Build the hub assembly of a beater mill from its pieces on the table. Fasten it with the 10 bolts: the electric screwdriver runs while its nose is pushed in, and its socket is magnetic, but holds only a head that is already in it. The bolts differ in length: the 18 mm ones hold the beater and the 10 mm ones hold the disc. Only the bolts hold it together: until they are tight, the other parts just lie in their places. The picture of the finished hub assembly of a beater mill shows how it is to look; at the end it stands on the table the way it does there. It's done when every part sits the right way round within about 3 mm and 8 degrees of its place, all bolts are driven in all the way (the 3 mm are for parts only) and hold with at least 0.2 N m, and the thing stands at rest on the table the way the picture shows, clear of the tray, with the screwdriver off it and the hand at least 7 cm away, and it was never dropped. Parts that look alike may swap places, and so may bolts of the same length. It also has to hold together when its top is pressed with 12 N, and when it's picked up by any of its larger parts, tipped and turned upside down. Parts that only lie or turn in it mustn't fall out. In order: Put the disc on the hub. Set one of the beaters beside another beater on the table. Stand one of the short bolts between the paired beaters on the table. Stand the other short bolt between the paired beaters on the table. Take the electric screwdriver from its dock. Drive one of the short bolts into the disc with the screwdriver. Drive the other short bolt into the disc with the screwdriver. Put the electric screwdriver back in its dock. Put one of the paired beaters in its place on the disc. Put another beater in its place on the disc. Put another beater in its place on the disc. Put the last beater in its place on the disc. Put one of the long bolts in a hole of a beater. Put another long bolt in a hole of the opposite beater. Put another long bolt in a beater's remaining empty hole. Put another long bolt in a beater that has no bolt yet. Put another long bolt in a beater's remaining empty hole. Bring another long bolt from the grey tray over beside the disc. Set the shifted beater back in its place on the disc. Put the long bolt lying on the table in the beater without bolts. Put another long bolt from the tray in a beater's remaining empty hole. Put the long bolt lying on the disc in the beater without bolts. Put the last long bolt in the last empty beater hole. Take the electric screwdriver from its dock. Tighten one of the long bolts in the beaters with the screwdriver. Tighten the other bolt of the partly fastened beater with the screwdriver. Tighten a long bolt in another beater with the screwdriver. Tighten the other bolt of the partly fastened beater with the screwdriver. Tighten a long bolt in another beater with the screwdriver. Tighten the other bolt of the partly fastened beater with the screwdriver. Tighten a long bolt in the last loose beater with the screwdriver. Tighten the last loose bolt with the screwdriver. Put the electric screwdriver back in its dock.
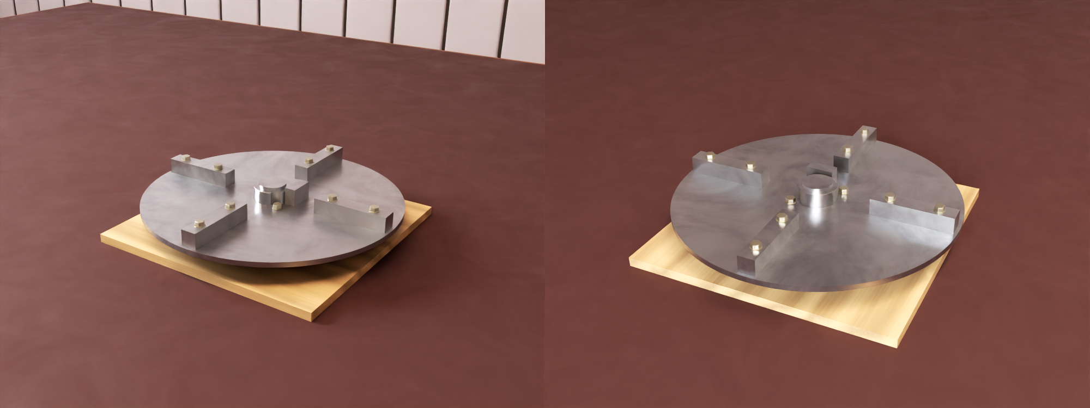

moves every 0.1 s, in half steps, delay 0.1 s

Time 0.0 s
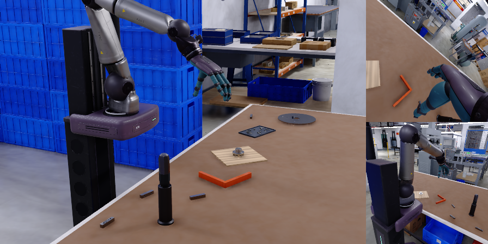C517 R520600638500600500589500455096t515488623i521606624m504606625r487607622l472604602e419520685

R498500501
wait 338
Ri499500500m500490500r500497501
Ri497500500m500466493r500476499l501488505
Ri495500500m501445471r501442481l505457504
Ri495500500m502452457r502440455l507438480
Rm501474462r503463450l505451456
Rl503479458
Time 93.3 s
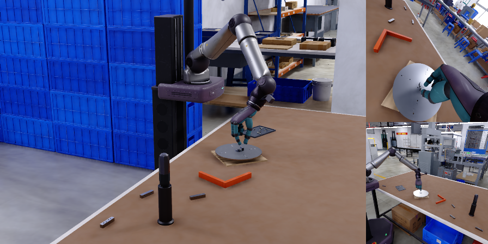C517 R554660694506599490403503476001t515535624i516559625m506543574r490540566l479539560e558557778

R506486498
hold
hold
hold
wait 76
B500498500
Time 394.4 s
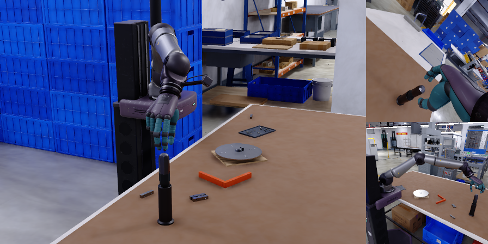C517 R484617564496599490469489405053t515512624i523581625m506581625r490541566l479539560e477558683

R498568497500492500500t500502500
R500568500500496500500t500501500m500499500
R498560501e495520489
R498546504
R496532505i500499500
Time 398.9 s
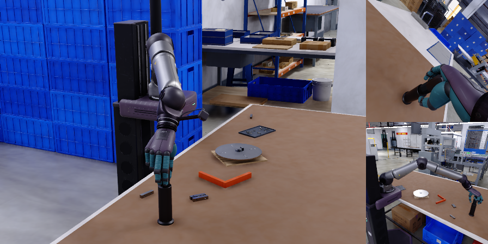C517 R483642563497599490475489404046t515516624i523577625m506578625r490540566l479539560e476565678

R498506501m500499500
R499498503
hold
hold
hold
hold
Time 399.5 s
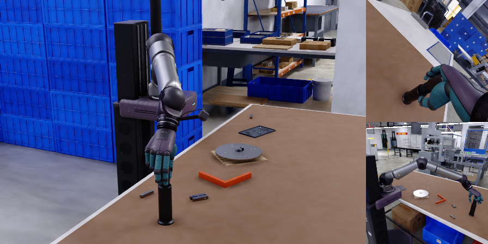C517 R483642563497599490475489404046t515516624i523577625m506577625r490541566l479539560e476566678

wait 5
Rt500502500i500499500m500499500
Rt501509499i500496500m500496499r500500498l500500499
Rt501517497i500492499m500492498r500500497l501500497
Rt502526494i499487498m500487497
Rt502527492i499485497m499486496r500500497l501501497
Rt499493502i500503501m500503502r499500500l500500499
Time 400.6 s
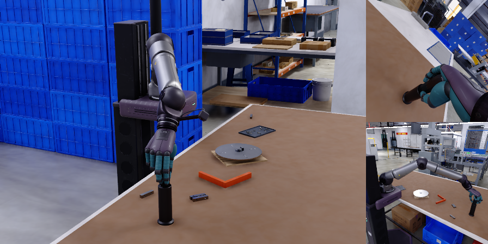C517 R484642563497599490475490404022t516530622i523567624m506568623r490540563l479539557e476566678

Rt499493502i501505502r500500503l500500503
Rt500507499i500498500m500497500r500500502l500499502
Rt502524493i499488497m500488497r500501498l500500499
Rt503531488i498483495m500484494r500500497
Ri499488497r500500497l501500497
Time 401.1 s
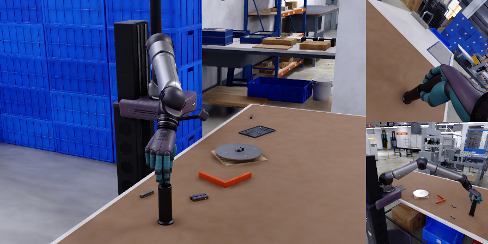C517 R483642563497599490475490404021t515530624i523564624m506568625r490541563l479539557e476566678

Rt503529488i499488496m499485494r500500497l501501498
R498496501l501501498
Ri498488496r500500497l500500498
Rt503529488r500501497l500500498
Rl500500498
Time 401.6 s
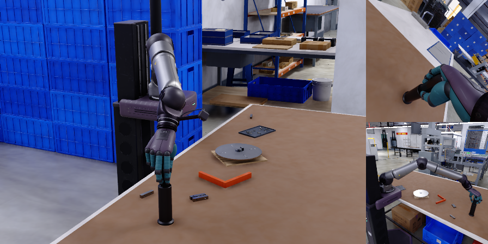C517 R483642563497599490475490404020t515530624i524563624m506567624r490541559l479540553e476566678

Rr499501498l500501498
Rr499501498
Rl500501499
Rr500501499
Rl500501500
hold
R498496501
R498488501
R499476503
R498452501
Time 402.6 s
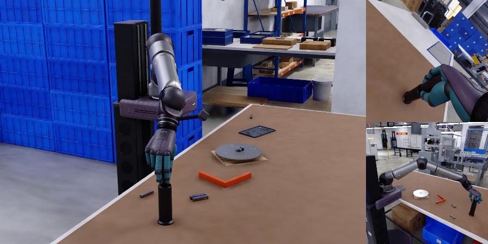C517 R483642563497599490475490404020t516530624i524563624m506567624r490543556l478542551e476565678

R499432503
R499420503
R499416503t502529488
R499412503
R501412502
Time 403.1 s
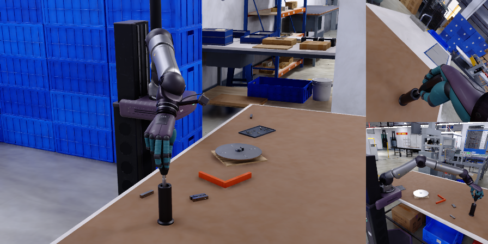C517 R483628563497599490475489404019t516530624i524563624m506567624r490543556l478542551e475561681

R502418503
R502430503
R501450504
R499466503
R499482503
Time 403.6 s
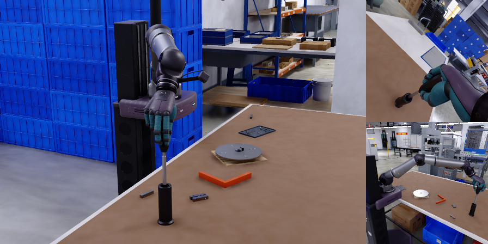C517 R484613563497599490475489404019t516530624i524563624m506567624r490543556l478542551e475558683

hold
hold
R498496504
hold
Rt501529488
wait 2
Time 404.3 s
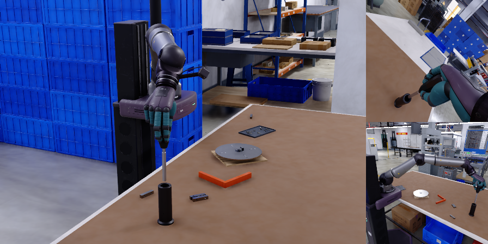C517 R484611563497599490475489404019t516530624i524563624m506567624r490543556l478542551e475558683

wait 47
R501494504
R506488513
R514486524500502500500m500484493
R528488546500504500500
R541500566500506500500e515440545
